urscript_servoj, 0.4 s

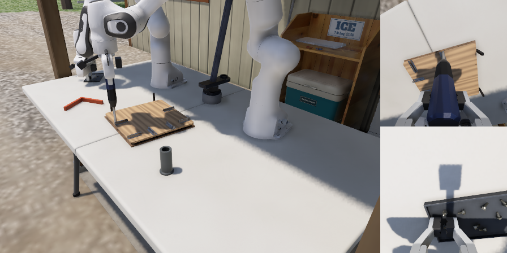R joints -34 25 -9 143 17 13 -14, 370 -691 21, -1 0 -100, -72 -70 0, 8. L joints 24 19 19 113 -7 50 24, 516 -44 218, 0 -1 -100, -37 -93 1, 33. Camera 945 966 587, -56 -67 -48, -77 64 0
servoj([-0.5986, 0.4369, -0.1642, 2.4967, 0.3019, 0.2274, -0.2436]) # right
rq_move(231) # right
servoj([0.4177, 0.3240, 0.3243, 1.9639, -0.1217, 0.8724, 0.4269]) # left
rq_move(148) # left

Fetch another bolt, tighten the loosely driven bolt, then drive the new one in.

servoj([-0.6132, 0.4569, -0.1507, 2.4902, 0.3095, 0.2119, -0.2570]) # right
rq_move(199) # right
servoj([0.4179, 0.3250, 0.3241, 1.9644, -0.1217, 0.8711, 0.4274]) # left
rq_move(255) # left
